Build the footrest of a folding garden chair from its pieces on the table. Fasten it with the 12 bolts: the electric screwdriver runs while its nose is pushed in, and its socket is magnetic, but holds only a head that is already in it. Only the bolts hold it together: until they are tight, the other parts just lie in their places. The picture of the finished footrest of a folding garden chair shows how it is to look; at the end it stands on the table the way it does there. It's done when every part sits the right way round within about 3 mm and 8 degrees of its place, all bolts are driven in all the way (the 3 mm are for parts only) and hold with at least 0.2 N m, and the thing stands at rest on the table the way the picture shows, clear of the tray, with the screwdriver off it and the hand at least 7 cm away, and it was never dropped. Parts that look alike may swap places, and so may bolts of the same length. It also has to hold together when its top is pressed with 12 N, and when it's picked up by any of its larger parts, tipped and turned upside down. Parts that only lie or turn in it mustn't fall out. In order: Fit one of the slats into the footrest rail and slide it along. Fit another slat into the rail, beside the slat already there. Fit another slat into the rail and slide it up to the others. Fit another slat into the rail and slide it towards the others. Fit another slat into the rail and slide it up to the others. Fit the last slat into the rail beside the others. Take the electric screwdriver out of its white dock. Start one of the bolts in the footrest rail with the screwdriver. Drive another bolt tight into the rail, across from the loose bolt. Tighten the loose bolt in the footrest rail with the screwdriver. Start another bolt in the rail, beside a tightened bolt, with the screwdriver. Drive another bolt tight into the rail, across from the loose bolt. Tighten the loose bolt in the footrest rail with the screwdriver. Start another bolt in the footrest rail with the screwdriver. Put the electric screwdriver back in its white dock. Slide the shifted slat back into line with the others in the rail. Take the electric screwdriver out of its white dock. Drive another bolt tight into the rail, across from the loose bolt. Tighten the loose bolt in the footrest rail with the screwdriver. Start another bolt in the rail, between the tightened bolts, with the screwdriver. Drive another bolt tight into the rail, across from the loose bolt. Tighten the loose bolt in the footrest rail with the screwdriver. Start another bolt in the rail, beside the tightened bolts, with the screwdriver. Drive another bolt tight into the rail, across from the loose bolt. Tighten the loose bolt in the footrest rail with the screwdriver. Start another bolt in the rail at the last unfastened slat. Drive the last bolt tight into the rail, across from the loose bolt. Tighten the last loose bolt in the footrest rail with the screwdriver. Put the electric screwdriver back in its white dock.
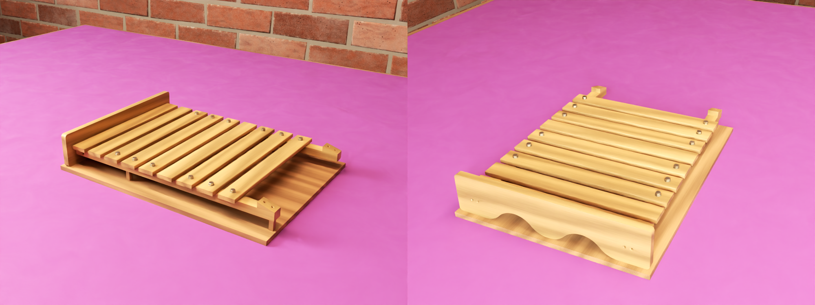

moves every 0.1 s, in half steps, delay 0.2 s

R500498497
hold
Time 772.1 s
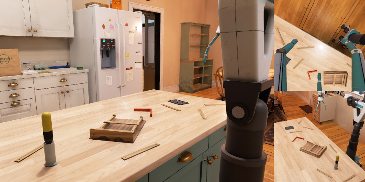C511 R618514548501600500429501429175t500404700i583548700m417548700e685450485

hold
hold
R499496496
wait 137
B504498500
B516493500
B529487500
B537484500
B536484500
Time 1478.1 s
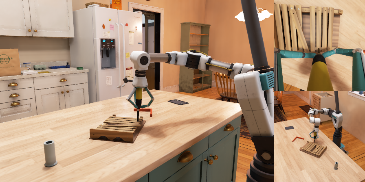C511 R500582533491599513569497573020t500483666i515507666m486507665e583511568

R513502481521500513500
R512504480523500515500
R512504480523500515500
R512506480523500515500
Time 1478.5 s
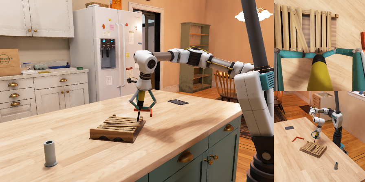C511 R501582531483595525569493572020t500483666i515507666m486507665e584506567

R510506481521500513500
R508502485516500510500i475482478
R505494491
R505488493
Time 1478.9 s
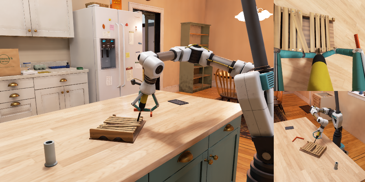C511 R502583529474589537570490571020t500483666i515507666m486507665e583502563

R511482494
R516478492
R521474491
R516480492
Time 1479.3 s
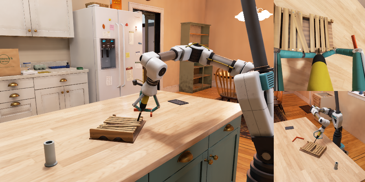C511 R503582528473588539570490571020t500483666i515507666m486507665e583501563

hold
hold
R502496499
hold
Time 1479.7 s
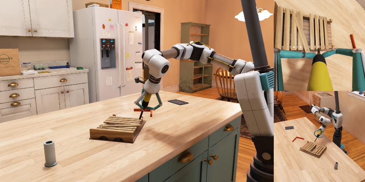C511 R506579527473588539570490571020t500483666i515507666m486507665e584499563

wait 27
Rm519489485
hold
Ri474482478
hold
hold
hold
hold
hold
hold
hold
hold
hold
hold
hold
hold
hold
hold
hold
hold
hold
hold
hold
hold
hold
R500486497
R500470497
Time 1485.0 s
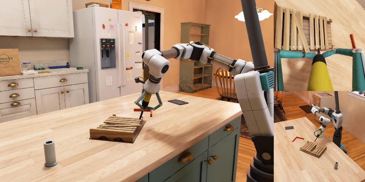C511 R506579528473588539570490571020t500483666i514507666m486507665e584499563

R500454497
R502448499
R503456497
R503472497
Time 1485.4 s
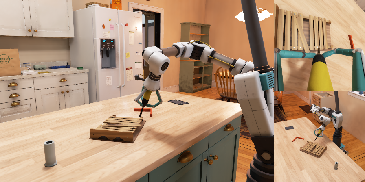C511 R506574528473588539570490571020t500483666i514507666m486507665e585497563

R500486497
hold
hold
hold
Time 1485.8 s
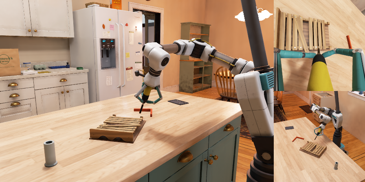C511 R506571528473588539570490571020t500483666i514507666m486507665e586496563

hold
B500501500
B501506500
B502515500
B503524500
B504533500
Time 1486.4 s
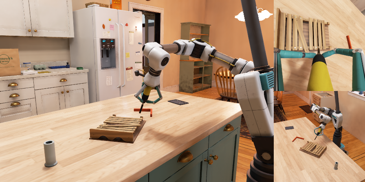C511 R505570528473588539570490571020t500483666i514507666m486507665e584496560

B506541500
B507547499
B507552499
B507556500
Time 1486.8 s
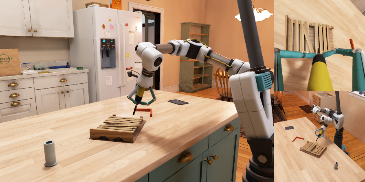C511 R492571517473588539570490571020t500483666i514507666m486507665e569496548

B508561500
B509565499
R499498496500500500500 B510569499
B510572500
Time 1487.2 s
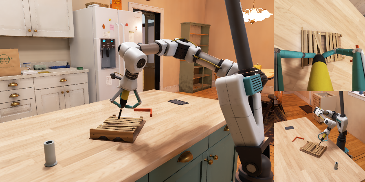C511 R474570502473588539570490571020t500483666i514507666m486507665e550496534

B509572500
Ri474481477 B509570500
B509567500
B509563499
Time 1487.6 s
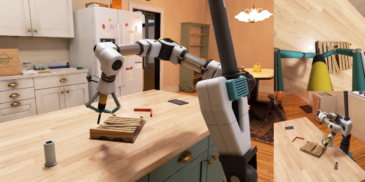C511 R448571481473588540570489571020t500483666i514507666m486507665e526496514

Ri475482478 B508559499
B508555500
B507550500
B506544500
